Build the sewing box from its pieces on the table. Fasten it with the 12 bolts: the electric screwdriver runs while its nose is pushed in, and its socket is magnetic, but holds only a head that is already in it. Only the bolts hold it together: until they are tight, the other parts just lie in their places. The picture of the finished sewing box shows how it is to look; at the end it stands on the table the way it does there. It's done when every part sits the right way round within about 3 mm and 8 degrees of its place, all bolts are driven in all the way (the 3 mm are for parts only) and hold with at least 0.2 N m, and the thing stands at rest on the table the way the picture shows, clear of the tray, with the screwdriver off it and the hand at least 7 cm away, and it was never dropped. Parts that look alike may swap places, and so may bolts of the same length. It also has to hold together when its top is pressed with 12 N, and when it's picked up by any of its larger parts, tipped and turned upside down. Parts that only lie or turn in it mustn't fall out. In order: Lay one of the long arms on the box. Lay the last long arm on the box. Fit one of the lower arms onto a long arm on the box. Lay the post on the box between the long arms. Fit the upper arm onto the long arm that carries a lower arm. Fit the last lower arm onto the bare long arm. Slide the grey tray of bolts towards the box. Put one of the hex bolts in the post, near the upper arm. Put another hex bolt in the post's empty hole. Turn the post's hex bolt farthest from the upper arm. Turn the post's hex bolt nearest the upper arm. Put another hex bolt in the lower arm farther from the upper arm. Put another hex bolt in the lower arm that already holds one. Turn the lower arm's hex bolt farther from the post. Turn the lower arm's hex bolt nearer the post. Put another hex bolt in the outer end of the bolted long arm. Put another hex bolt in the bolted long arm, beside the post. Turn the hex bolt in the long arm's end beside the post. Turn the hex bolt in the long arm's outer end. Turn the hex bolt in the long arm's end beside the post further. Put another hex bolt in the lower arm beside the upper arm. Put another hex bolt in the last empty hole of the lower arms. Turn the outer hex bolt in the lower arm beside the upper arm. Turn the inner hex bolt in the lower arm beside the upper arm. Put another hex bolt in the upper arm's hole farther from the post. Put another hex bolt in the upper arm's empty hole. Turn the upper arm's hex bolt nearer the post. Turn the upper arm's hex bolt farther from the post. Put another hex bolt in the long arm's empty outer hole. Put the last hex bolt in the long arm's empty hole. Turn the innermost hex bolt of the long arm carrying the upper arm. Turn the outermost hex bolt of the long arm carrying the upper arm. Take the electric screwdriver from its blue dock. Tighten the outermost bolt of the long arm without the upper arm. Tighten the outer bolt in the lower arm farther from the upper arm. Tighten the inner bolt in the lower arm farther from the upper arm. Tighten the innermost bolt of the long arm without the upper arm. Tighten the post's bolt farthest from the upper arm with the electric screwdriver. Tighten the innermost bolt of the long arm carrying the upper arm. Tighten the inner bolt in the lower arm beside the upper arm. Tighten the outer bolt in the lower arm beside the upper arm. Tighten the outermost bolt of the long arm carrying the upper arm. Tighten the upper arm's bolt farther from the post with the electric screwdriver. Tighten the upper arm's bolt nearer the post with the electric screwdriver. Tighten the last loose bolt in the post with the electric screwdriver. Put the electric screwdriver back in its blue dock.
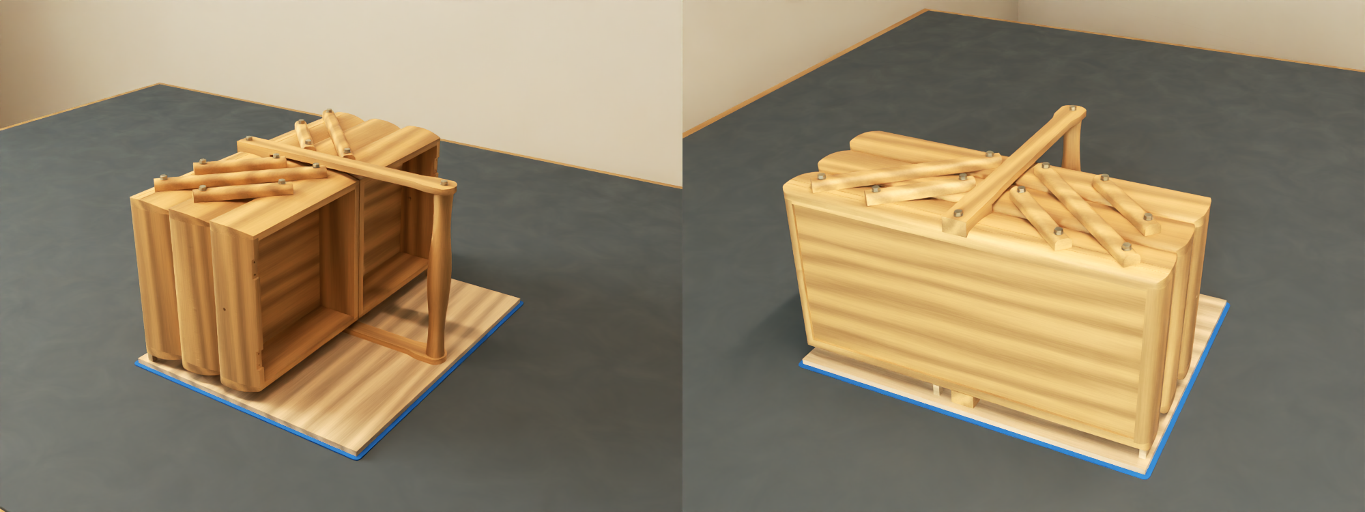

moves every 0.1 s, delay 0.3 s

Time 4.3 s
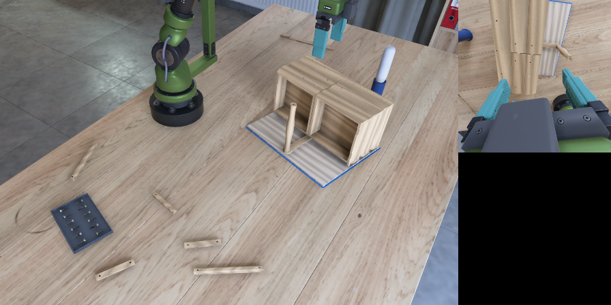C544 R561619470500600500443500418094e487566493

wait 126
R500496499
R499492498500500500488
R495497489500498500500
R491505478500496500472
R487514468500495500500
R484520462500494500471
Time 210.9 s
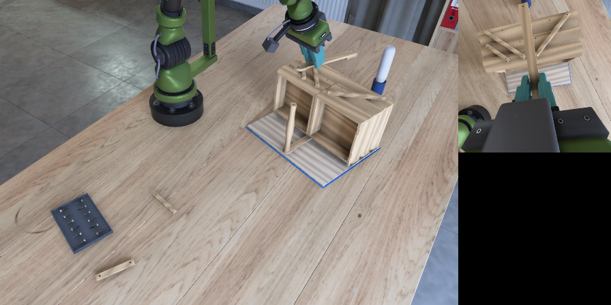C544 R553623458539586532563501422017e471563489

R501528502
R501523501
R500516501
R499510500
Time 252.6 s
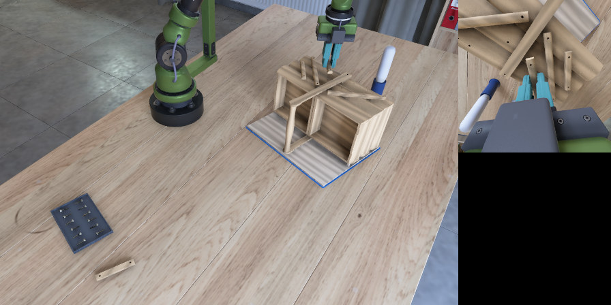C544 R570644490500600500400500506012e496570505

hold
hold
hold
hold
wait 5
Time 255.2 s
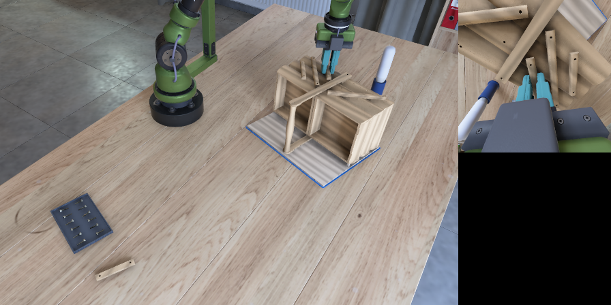C544 R570649491500600500400500507012e496570505

hold
hold
hold
hold
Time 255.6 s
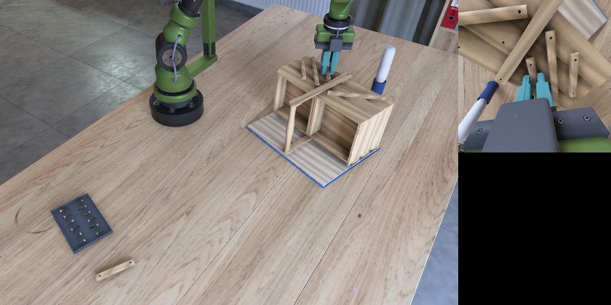C544 R570649491501600500400501507012e496570505

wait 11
R500501500
hold
R500502500
R500502500
hold
R500501500
hold
hold
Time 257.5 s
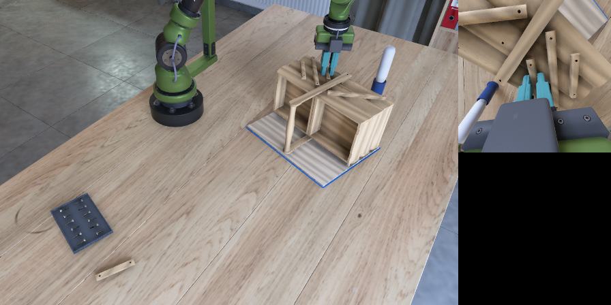C544 R570650491501600500400501507012e497571505

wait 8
R500501500500500500508
hold
hold
hold
hold
hold
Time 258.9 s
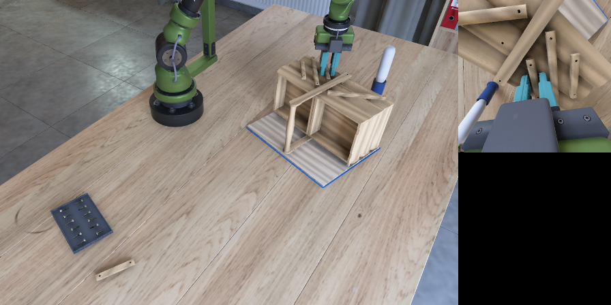C544 R570650491500600500400500507020e497571505

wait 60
R500496500
R500491499500500500504
R500484495501499500500
R500480490501497500518
R499484476503491501500
R498493461505486501519
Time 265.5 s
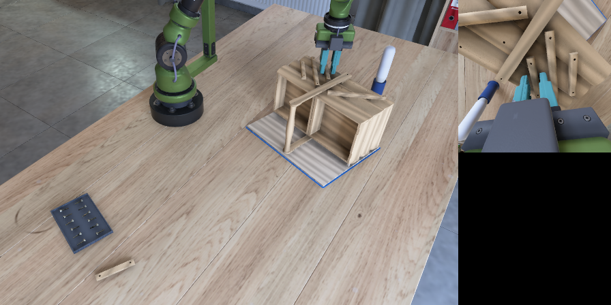C544 R570648490500600500400500506020e496570505

R496499452506484501500
R493501450506483501506
R491501450505483501500
R489501451505483502500
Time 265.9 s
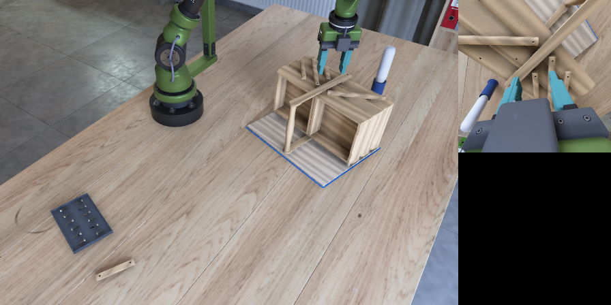C544 R569642478499600506400500492049e497571500

R487500452505483502500
R485501453505483502500
R483503453505483502500
R482506454505484503500
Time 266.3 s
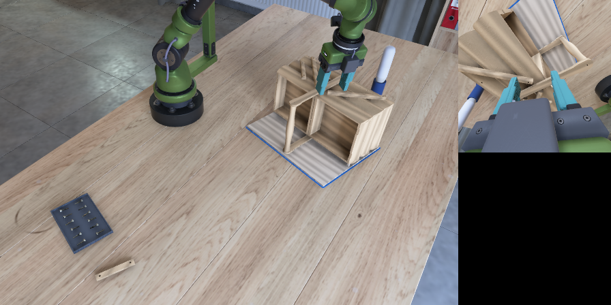C544 R565643457495599514406499467056e501574490

R479508455504484503500
R476510456504484503500
R475511457504484503500
R474512459504484504500
